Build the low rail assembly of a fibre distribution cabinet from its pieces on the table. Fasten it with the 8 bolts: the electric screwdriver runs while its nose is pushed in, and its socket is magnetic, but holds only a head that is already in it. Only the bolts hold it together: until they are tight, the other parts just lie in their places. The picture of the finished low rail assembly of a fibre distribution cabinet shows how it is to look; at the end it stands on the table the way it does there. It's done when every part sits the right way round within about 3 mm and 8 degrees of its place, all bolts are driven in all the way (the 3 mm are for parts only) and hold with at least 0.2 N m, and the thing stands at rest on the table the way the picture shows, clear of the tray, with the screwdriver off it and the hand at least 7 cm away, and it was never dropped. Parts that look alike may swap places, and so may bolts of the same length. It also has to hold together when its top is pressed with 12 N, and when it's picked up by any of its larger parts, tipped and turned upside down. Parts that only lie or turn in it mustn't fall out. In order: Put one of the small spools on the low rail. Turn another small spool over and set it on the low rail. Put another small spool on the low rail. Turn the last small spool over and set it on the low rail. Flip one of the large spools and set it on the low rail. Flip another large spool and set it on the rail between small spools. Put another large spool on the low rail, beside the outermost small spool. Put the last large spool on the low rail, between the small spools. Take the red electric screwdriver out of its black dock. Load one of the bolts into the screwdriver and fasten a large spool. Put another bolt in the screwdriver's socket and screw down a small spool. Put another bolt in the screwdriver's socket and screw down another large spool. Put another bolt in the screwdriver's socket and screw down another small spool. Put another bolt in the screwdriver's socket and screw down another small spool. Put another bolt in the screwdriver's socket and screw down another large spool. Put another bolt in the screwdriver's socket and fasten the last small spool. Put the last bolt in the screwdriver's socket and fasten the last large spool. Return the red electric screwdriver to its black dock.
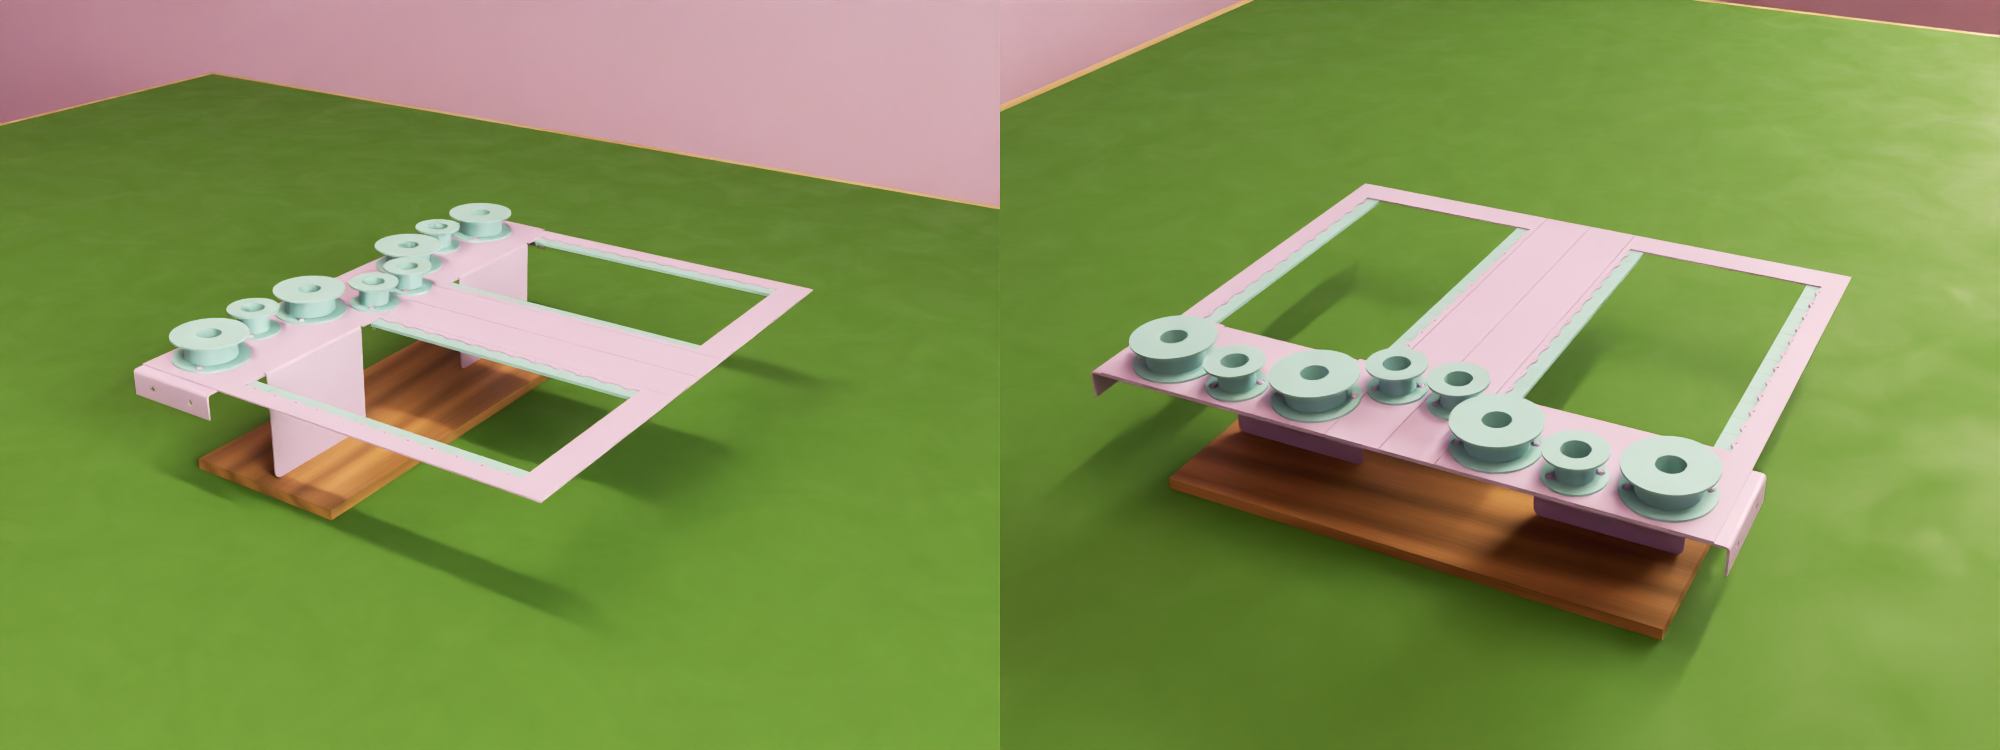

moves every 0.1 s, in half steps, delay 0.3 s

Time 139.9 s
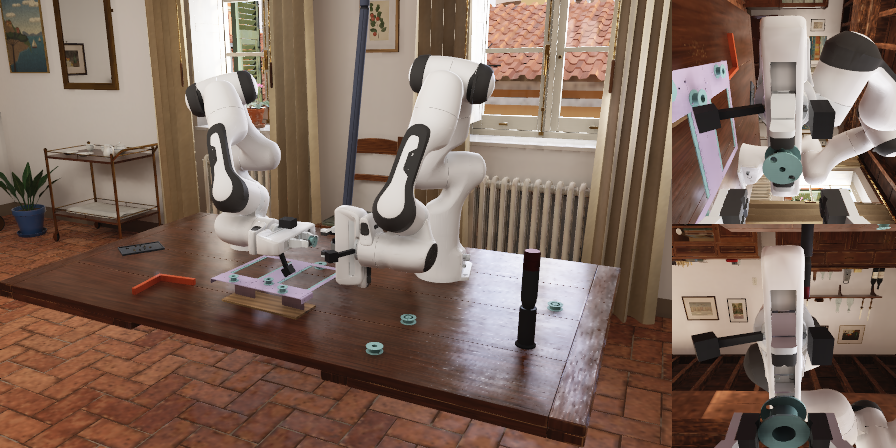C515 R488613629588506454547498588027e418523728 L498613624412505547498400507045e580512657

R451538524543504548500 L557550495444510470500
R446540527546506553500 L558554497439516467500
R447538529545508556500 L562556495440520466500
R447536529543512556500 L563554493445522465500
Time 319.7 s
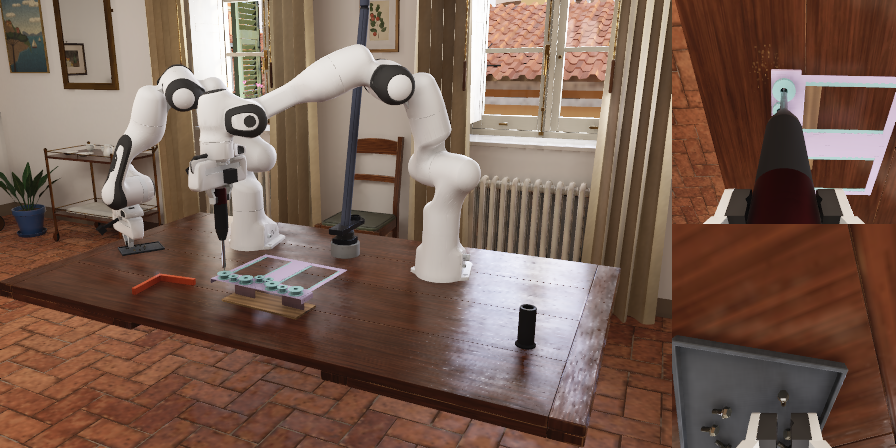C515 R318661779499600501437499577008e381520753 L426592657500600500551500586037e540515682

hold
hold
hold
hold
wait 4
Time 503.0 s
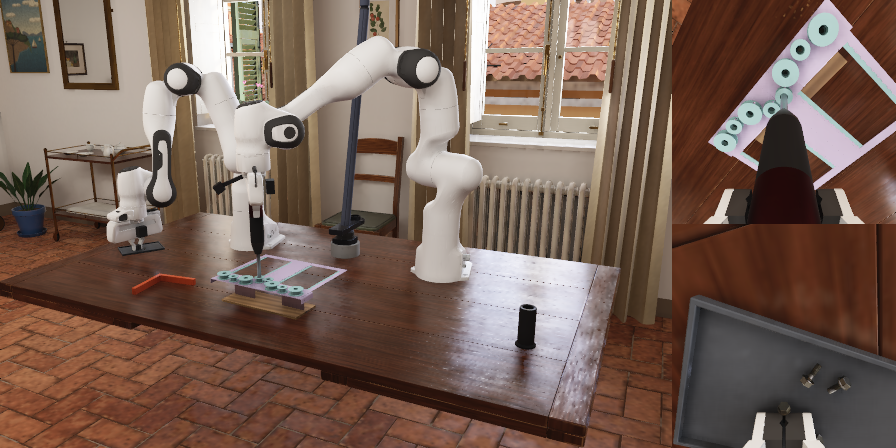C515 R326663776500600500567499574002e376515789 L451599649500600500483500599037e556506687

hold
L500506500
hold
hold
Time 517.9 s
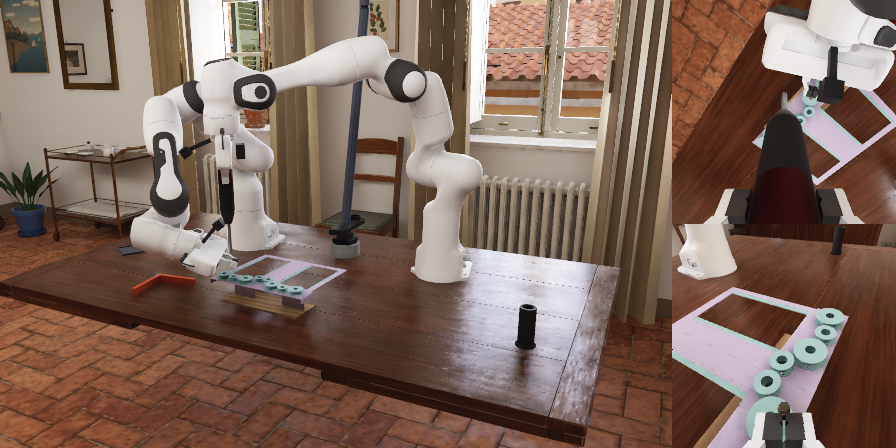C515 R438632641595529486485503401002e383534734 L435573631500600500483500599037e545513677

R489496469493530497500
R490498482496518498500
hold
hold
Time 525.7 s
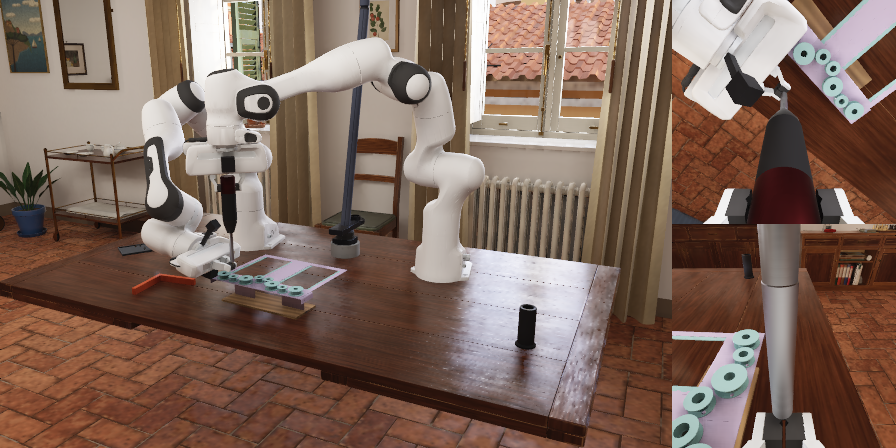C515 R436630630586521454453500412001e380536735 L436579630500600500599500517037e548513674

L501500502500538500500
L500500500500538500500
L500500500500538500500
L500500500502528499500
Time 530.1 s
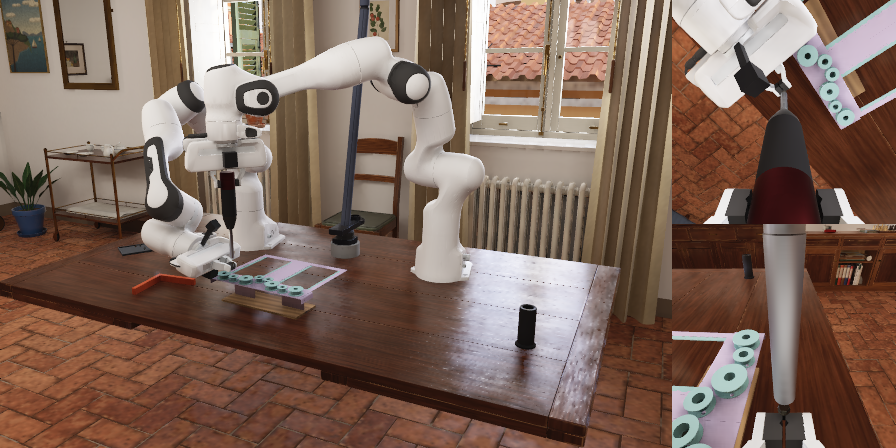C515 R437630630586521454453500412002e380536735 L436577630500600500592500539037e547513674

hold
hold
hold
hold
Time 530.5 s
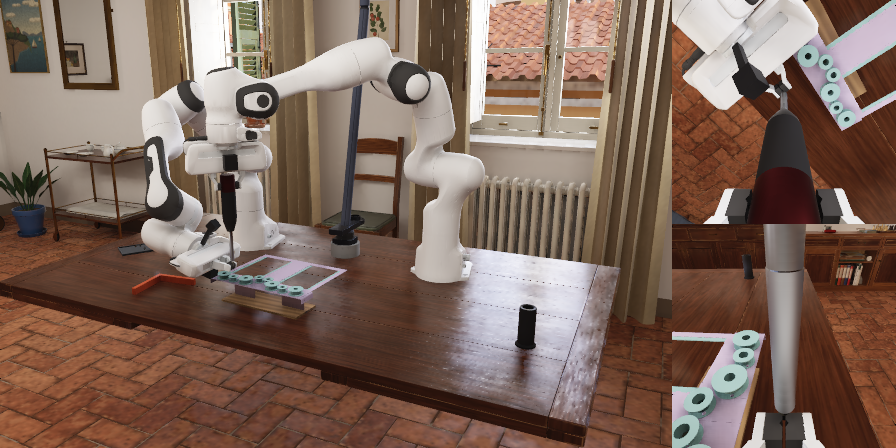C515 R437630630586521454453500412002e380535735 L436578630500600500592500539037e547513674

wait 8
L501498502
L501500502
L500502500
L500502500
L500504500500498500500
L500502500500488500500
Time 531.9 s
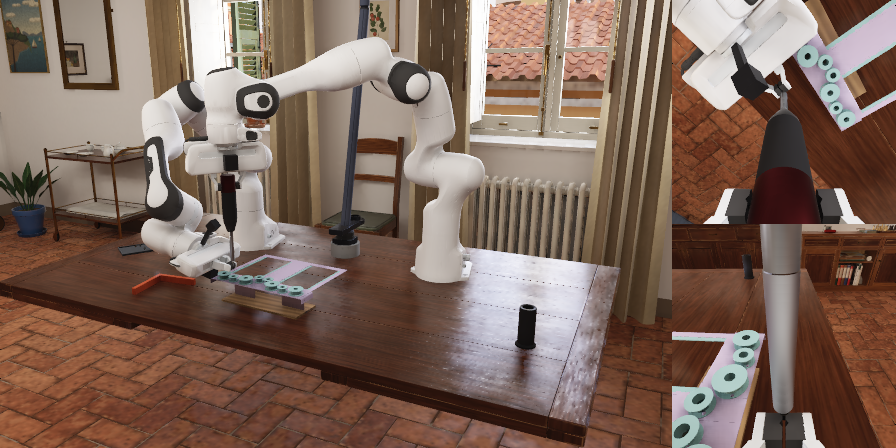C515 R437630630586521454453500412002e380535735 L436578630500600500592500539037e547513674

L500500500500472500500
L500498500500464500500
L500498500500462500500
L500498500500462500500
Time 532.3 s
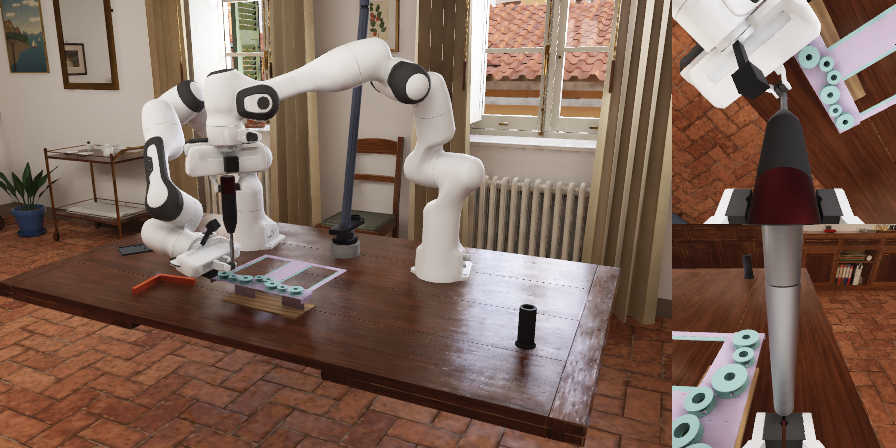C515 R436630630586521454453500412002e380535735 L436579630500600500587500549037e547513675

L499500498500462500500
L497500499500462500500
L500498500498462501500
L500498500498462501500
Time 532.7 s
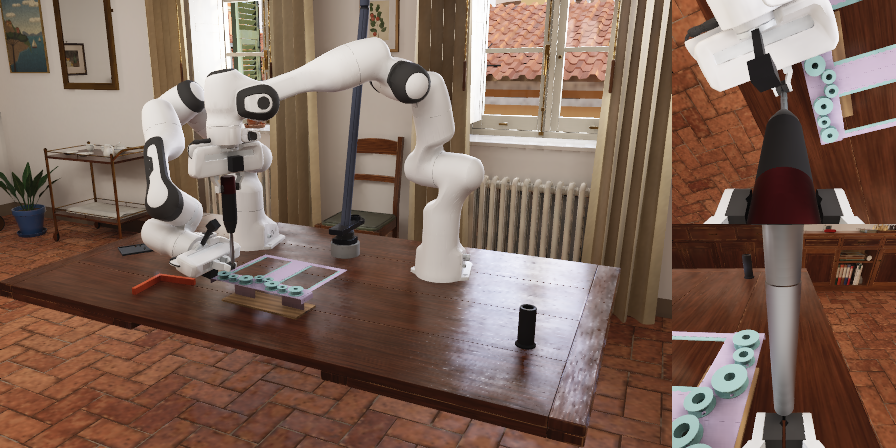C515 R436630630586522454453500412002e380535735 L436579630500600501567499574037e547513675

L499498498498462501500
L499500498500462500500
L502498499498462501500
L502498499498462501500
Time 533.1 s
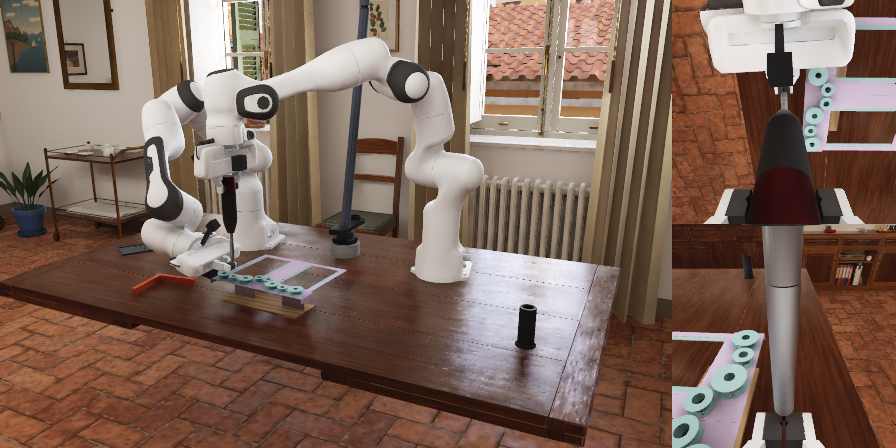C515 R436630630586521454453500412002e380535735 L436579630500600500542500591037e546513676

L500496500498462501500
L499498498498462501500
L502498499498462501500
L502498499498462501500
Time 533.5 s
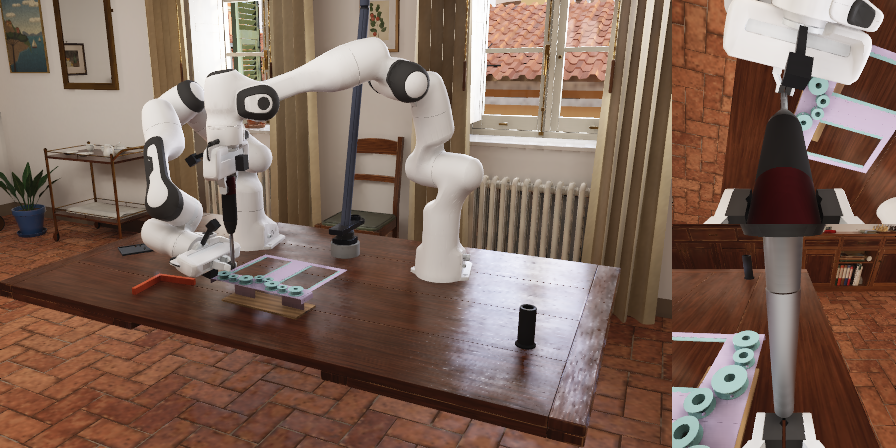C515 R437630630586521454453500412002e380535735 L436579630500600500518500598037e546513676

L499498498498462501500
L499498498499474498500
L499498498497490499500
L500498500498498501500
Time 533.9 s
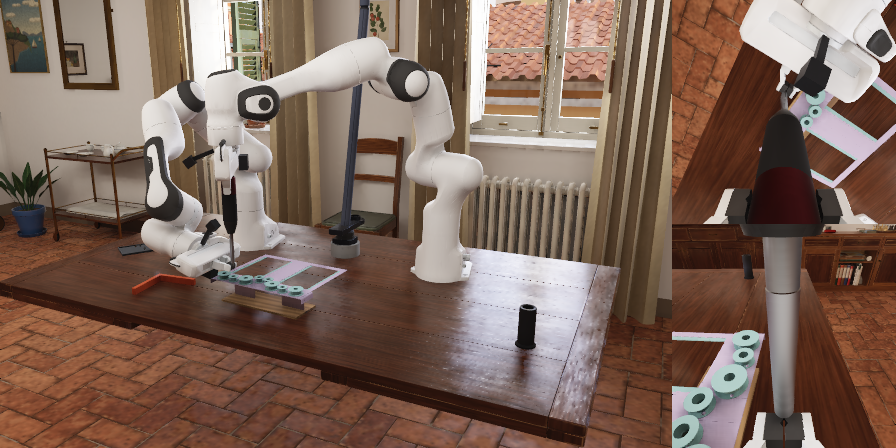C515 R436630630586521454453500412002e380535735 L436579630500600501486499599037e546513677

hold
hold
hold
hold
hold
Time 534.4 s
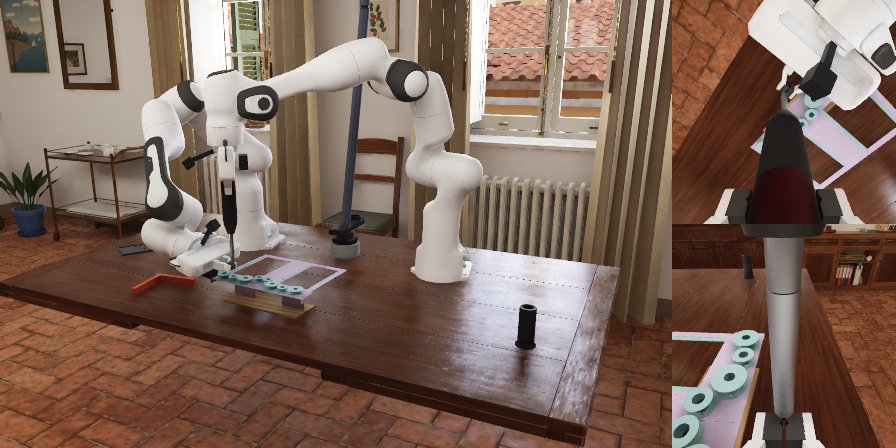C515 R436630630586521454453500412002e380535735 L437579630500600501484499599037e546513677

hold
hold
hold
hold
hold
R500500500
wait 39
R500500500500500500515
R500500500500500500509
hold
hold
hold
hold
hold
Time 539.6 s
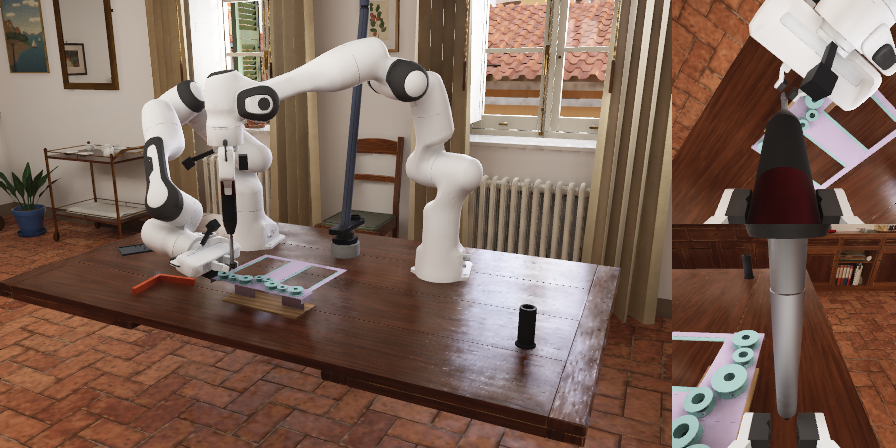C515 R437630630586521454453500412010e380536735 L436579630499600500484500599037e546513677

R497500502 L500494500
R493500504 L502492499
R487498506 L500488500
R481498511 L501488502
R471498522 L510492508
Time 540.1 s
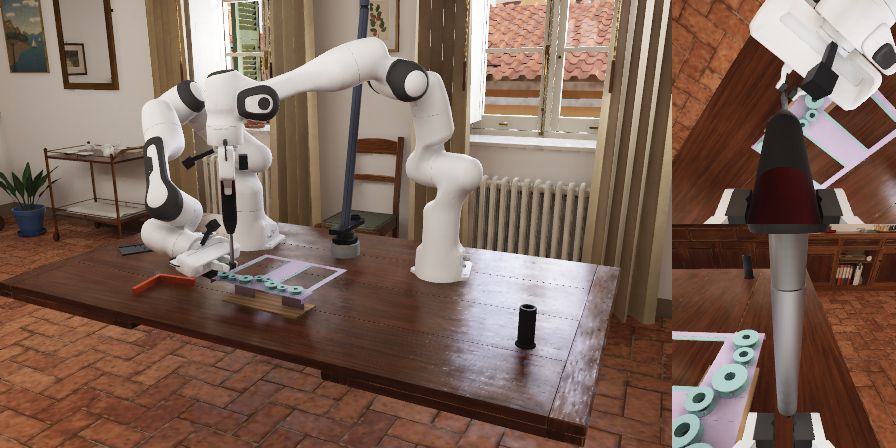C515 R436630631586521454453500412011e380535736 L437579630499600500484500599037e546513677

R464500532 L522498514500502500500
R454504543 L537510526500510500500
R448508555 L554522536500518500500
R440508565e480482542 L566532544499528498500
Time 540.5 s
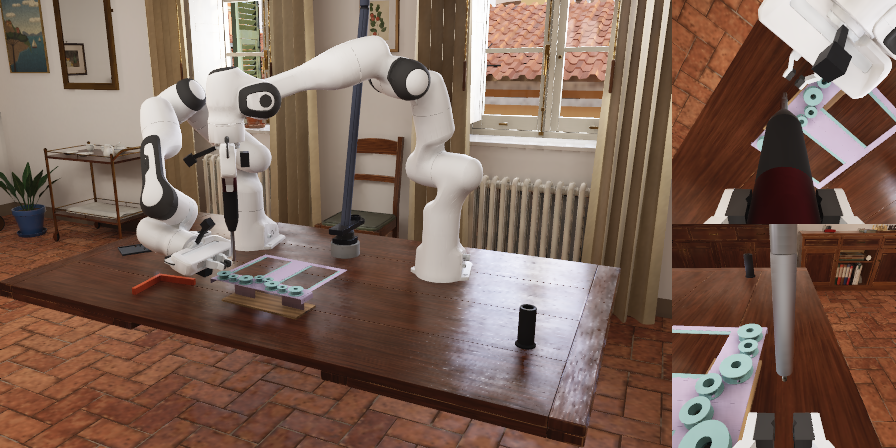C515 R430630635586521454452500412011e378533739 L439578632499600500484500599037e548511679

R438510573 L571534544499534498500
R435514575 L557534538502534499500
R436514577 L541528525502526499500
R434514581 L522522514501516497500
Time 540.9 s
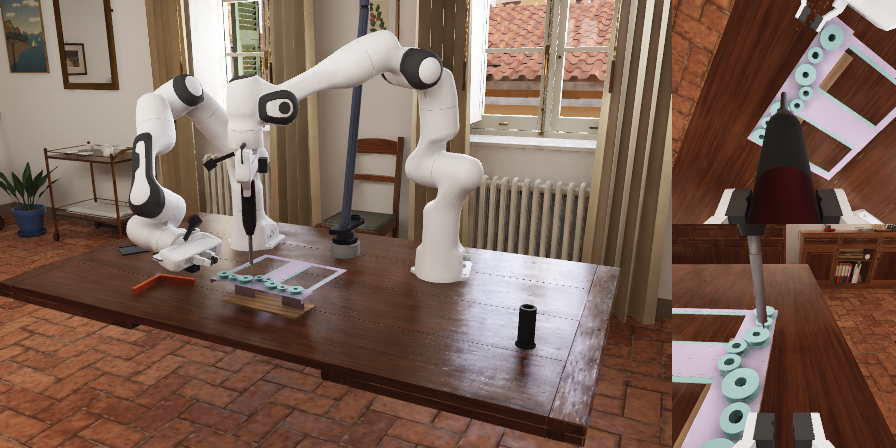C515 R418632648586521453452500412011e375529748 L452585640499600499504501600037e559504687

R435512583500498500503 L510514508500508500500
R438510583499498503500 L502510503
R441508581496498508500 L500504500
R440514582490494517496
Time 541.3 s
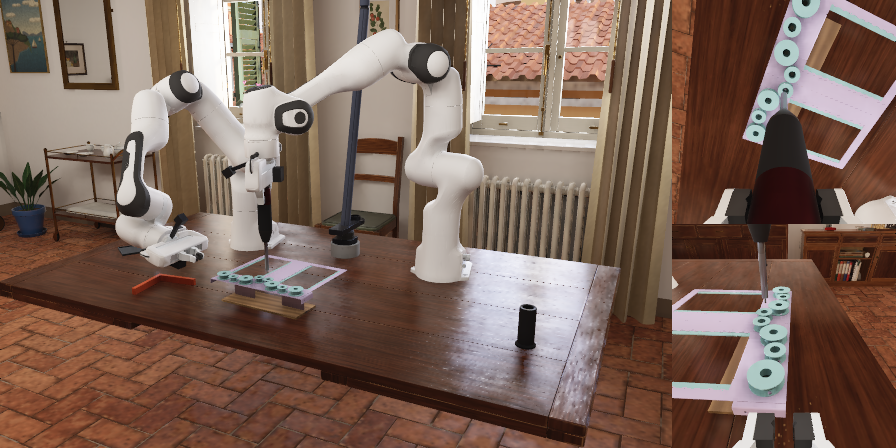C515 R403635668586522453452500412011e373525756 L458591644499600500518500598037e562503690

R437518586486490526500 L500498500
R437520589480486538500e516474538
R439520588475480548500
R439522588474476554500
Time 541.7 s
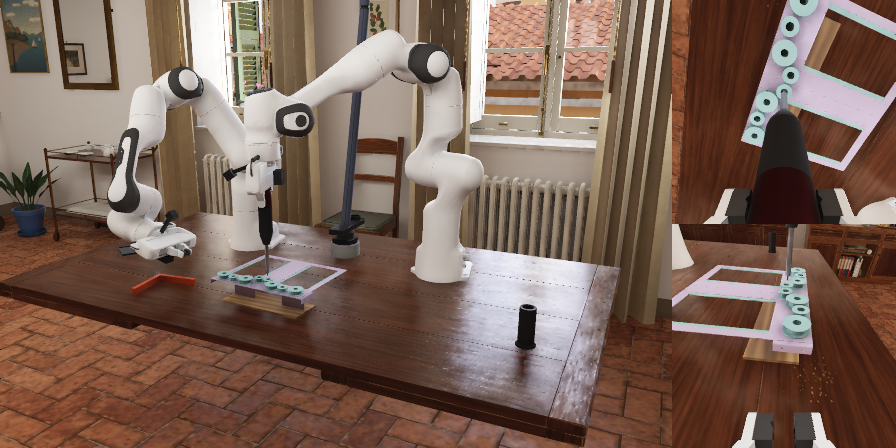C515 R391638683584528454456488411007e374521764 L457591644499600500518500598037e562503690

R440520586472472555500
R439518588473468557500
R437516586475466556500
R437514589478462553500
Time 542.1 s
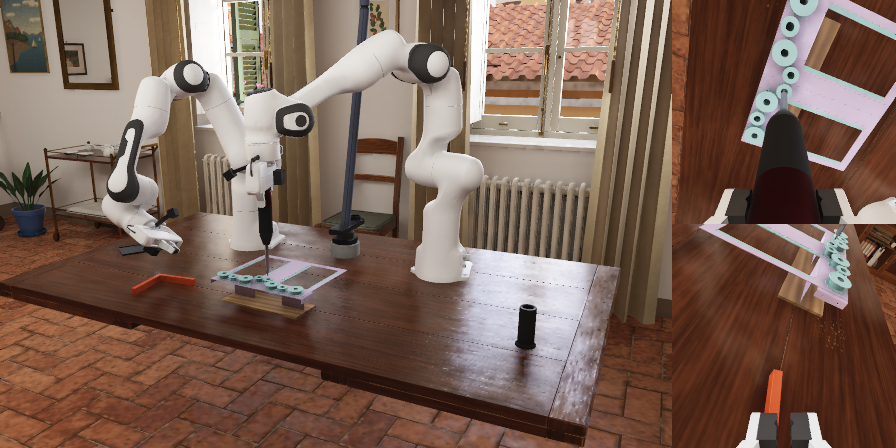C515 R378642702577550459481457412007e380514771 L457591644499600500518500598037e562503690

R441514591481458554500
R442514590483456553500
R446516588486454551500
R443516587488452549500
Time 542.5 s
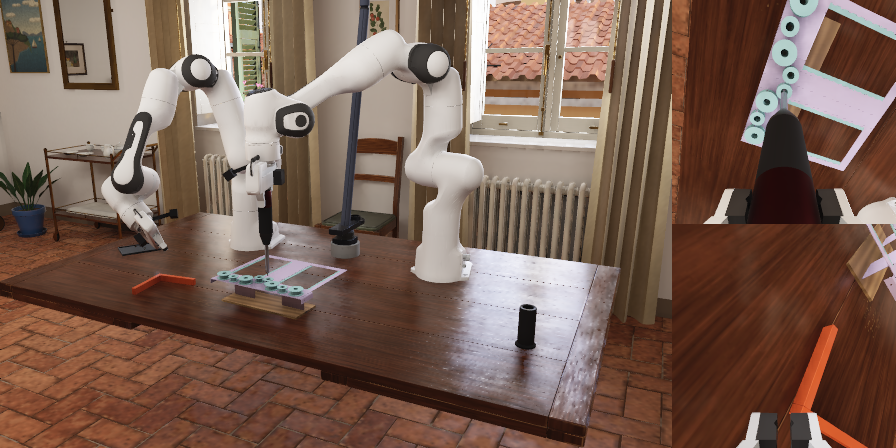C515 R364645724560574468530443424007e388509775 L457591644499600500518500598037e562503690

R440516586492450549500
R441516588495446547500
R444514589497444546500
R447516589500444543500
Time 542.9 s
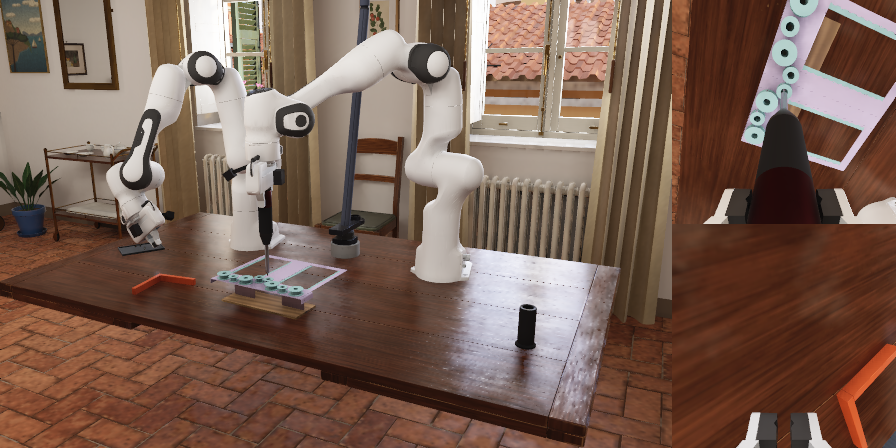C515 R353648740543587478568452444007e393506778 L457591644499600500518500598037e562503690

R447518589505444543500
R446524588507444539500
R446528578508448533500e460518527
R458532560508460526500
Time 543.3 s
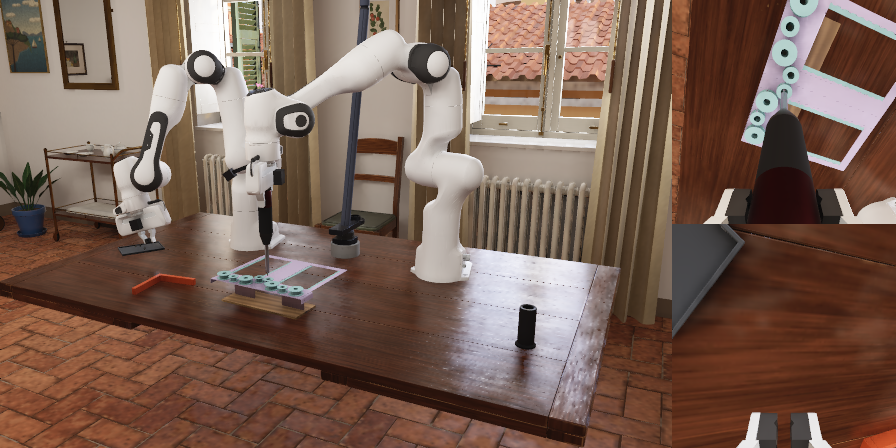C515 R340652762517598492597482485007e393506782 L457591644499600500518500598037e562503690

R471528539506472520500
R484524523505484511500
R491518511503492505500
R497514502
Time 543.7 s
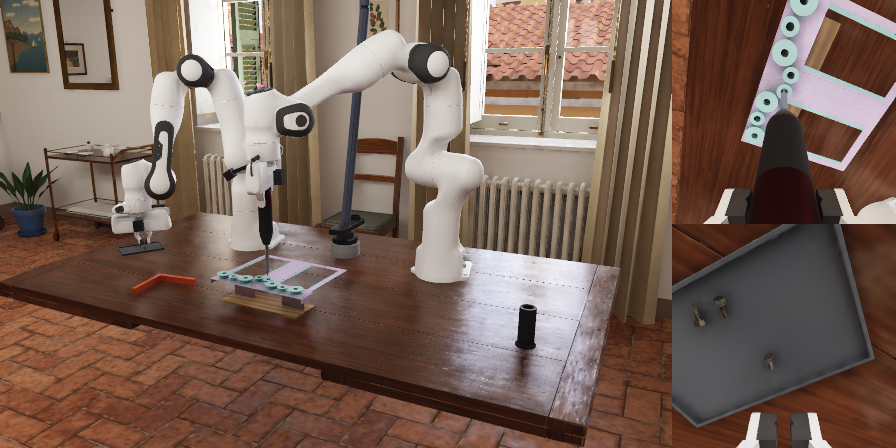C515 R333658773502600499599498511007e385510786 L458591644499600500518500598037e562503690

R500508500
R500504500
hold
hold
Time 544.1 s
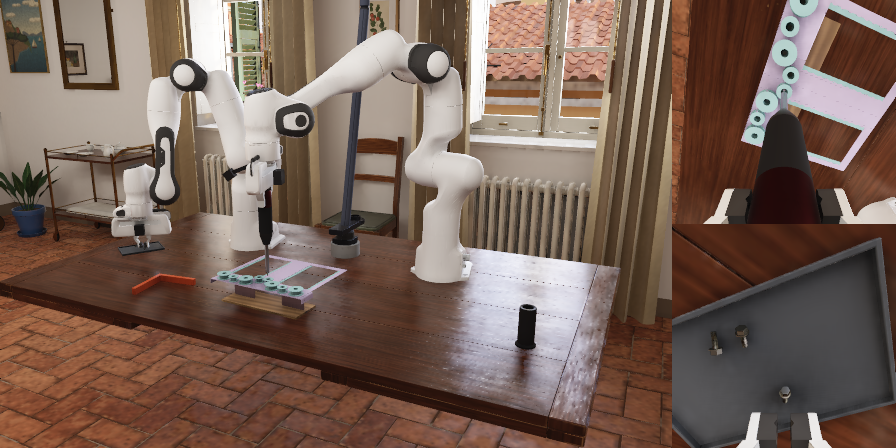C515 R332661774501600500599499513007e381512785 L457591644499600500518500598037e562503690

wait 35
L500500500
R502498499 L501502502
R502500499 L501506502
R501504502 L501506502
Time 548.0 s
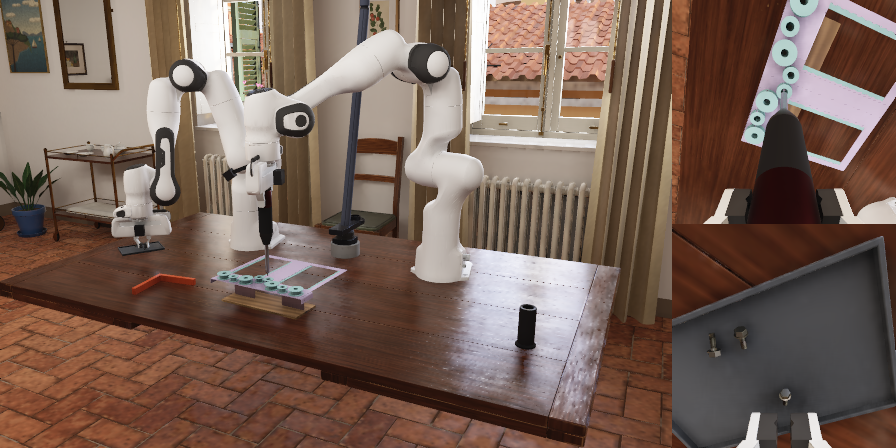C515 R332661774501600500599499513007e381512785 L457591644499600500518500598037e562503690

R501508502 L500508500
R500508500 L500510500
R500508500 L500512500
R500508500 L500510500
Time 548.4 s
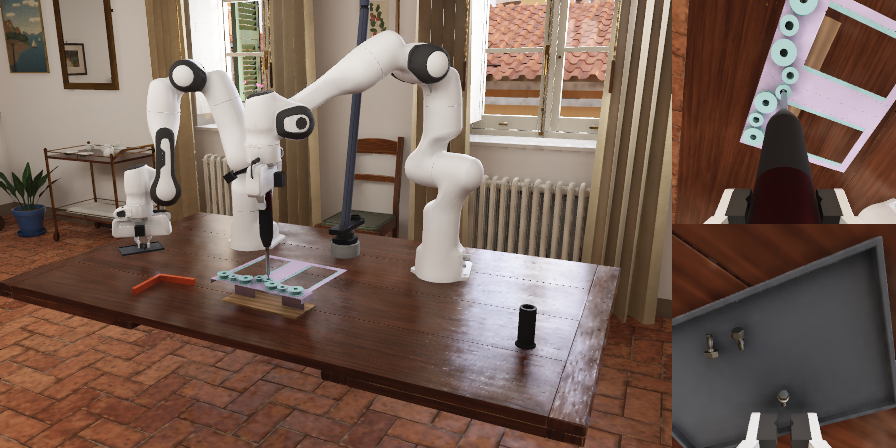C515 R332662774501600500599499513007e380512785 L458593644499600500518500598037e562503690

L500508500
R500502500 L500506500
L500504500
hold
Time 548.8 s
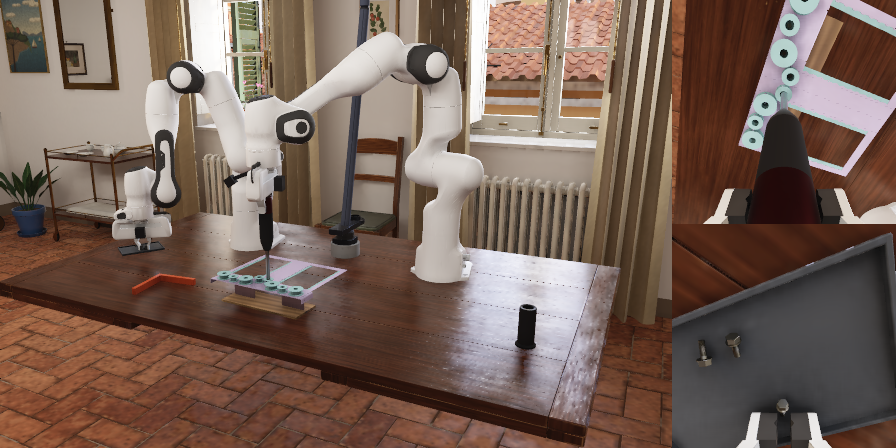C515 R332663774501600500599499513007e379514784 L458596644499600500518500598037e561503689

hold
hold
hold
hold
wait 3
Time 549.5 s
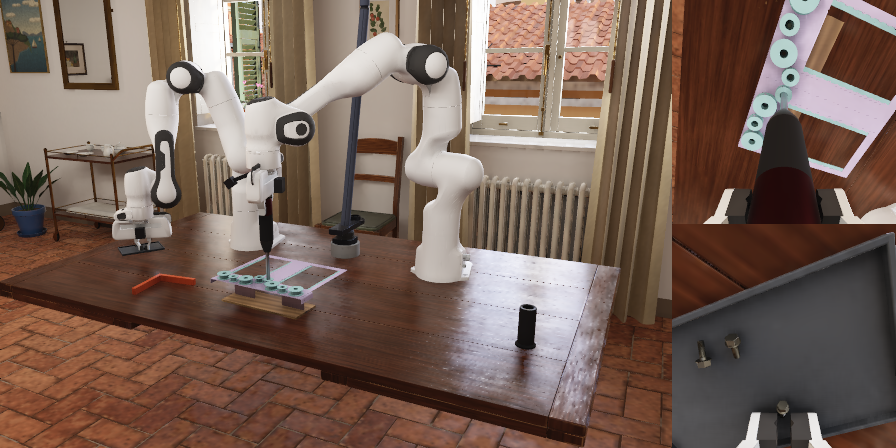C515 R332663774501600500599499513007e379514784 L458597644499600500518500598037e561503689

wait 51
R498500501 L500496500
hold
L499494498
hold
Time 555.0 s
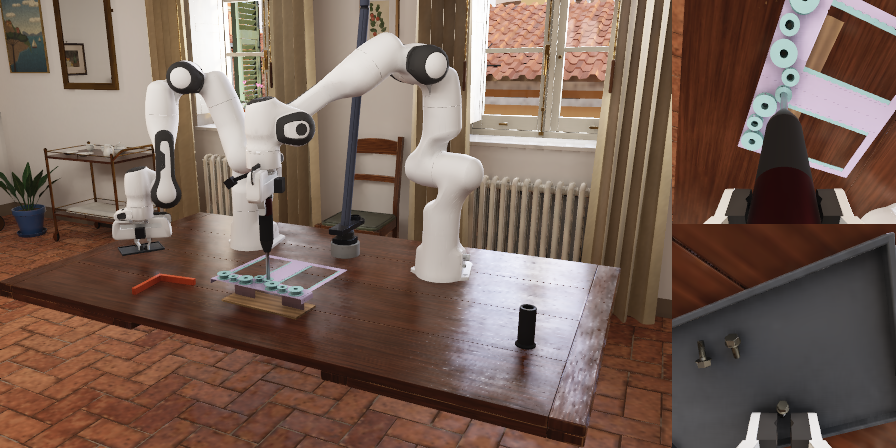C515 R332663774501600500599499513007e379514784 L458597644499600500518500598037e561503689

L501496497
hold
L500500500
R500500500500500500492 L500500500
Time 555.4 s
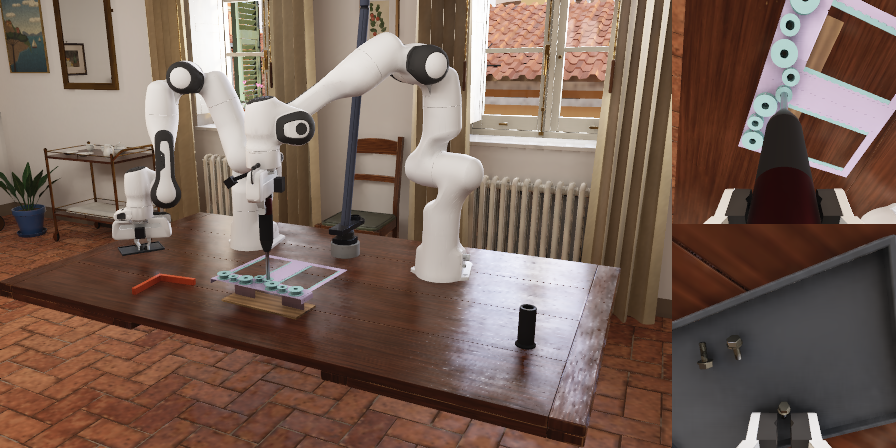C515 R332663774501600500599499513007e379514784 L458596644499600500518500598037e561503689

L500500500
hold
hold
hold
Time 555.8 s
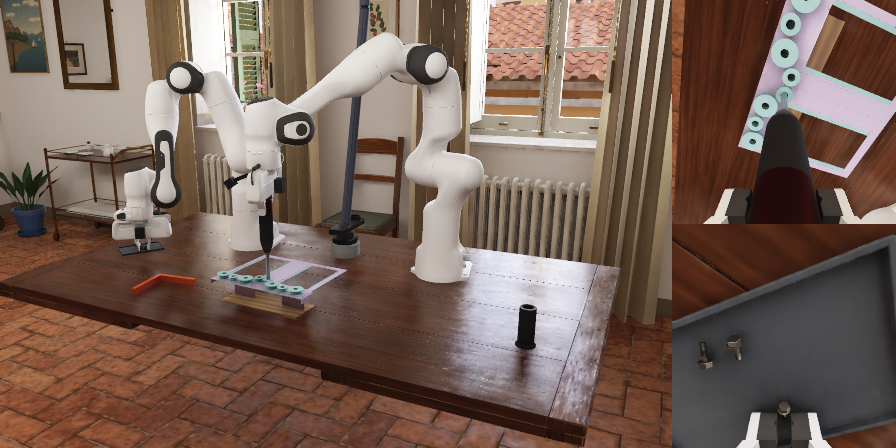C515 R332663774501600500599499513007e379514784 L458597644499600500518500598037e561503689

hold
hold
hold
hold
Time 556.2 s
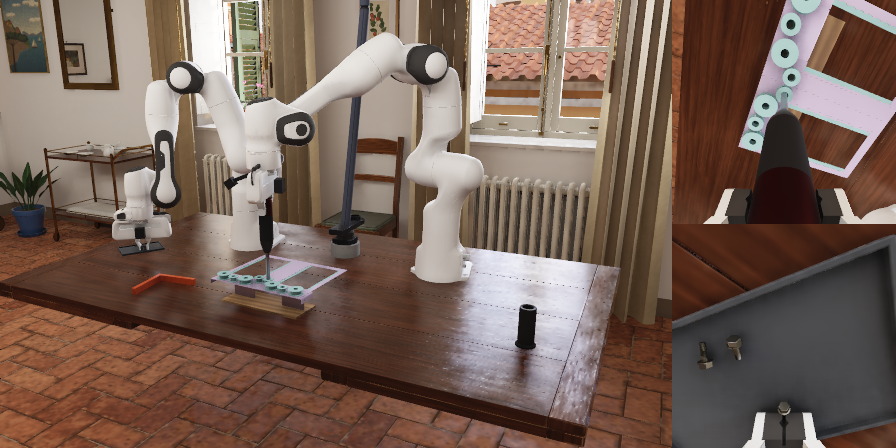C515 R332663774501600500599499513002e379514784 L458597644499600500518500598037e561503689

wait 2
Re498500511 L500498500
hold
R500500500
hold
R500500500
hold
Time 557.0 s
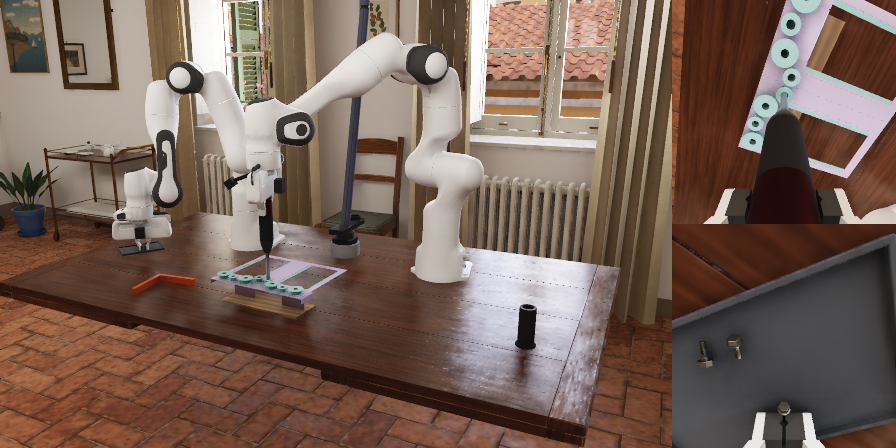C515 R332663774501600500599499513002e378514786 L458597644499600500518500598037e561503689

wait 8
L501498502
hold
hold
L500500500
L500502500
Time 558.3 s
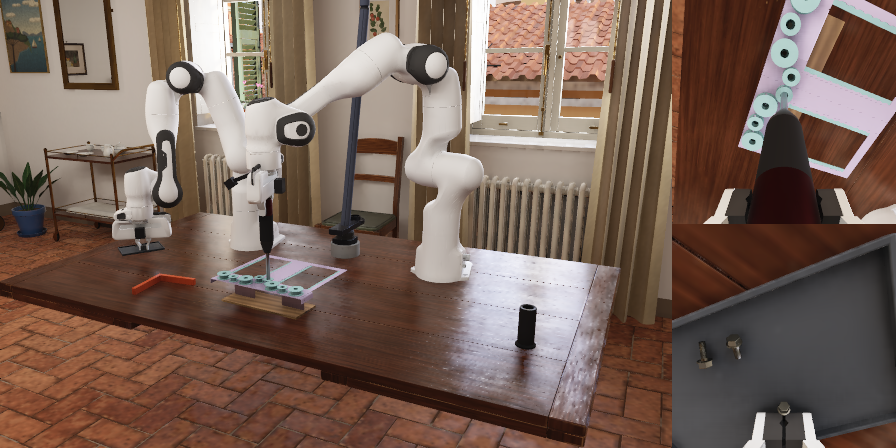C515 R332663774501600500599499513002e378514786 L458597644499600500518500598037e561503689

L500504500
L500504500
hold
hold
hold
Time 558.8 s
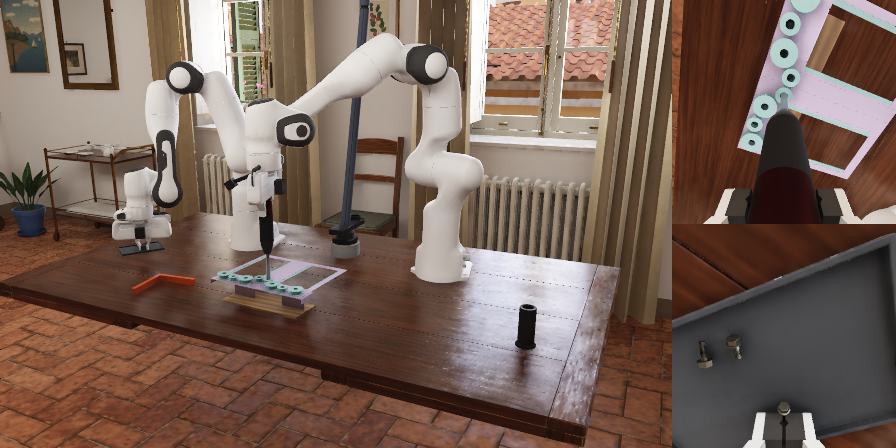C515 R332663774501600500599499513002e378514786 L458598644499600500518500598037e560504689

hold
L500500500
L500498500
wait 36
R500498500 L500500500
R500496500
R500492500 L500504500
R500488500 L500506500
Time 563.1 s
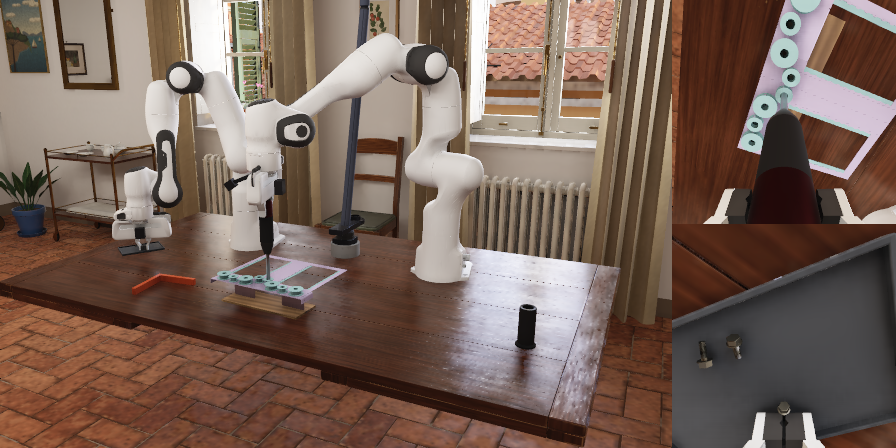C515 R332663774501600500599499513002e378514786 L458598644499600500518500598037e560504689

R503480493500502500500 L500508500
R509474484501506497500 L500508500
R520468469500512493500
R531468453500518490500
